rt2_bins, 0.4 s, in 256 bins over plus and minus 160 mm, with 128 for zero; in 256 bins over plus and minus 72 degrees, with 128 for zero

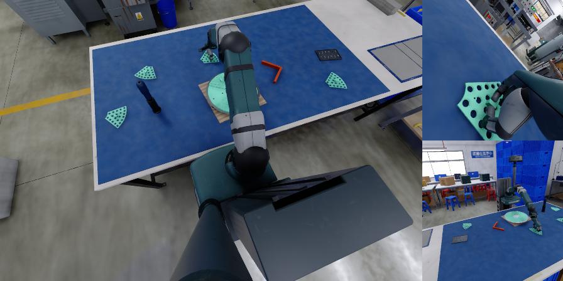R 802 -115 4, -1 -8 -100, 100 -7 -1, 4, tips 17 33 106, 18 60 107, 6 44 74. Base. Camera -7 155 676, 34 -12 -93, -33 -95 0

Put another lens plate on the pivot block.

0 128 128 128 128 128 128 255 129 139 123 130 118 124 128 128 125 128 128 128
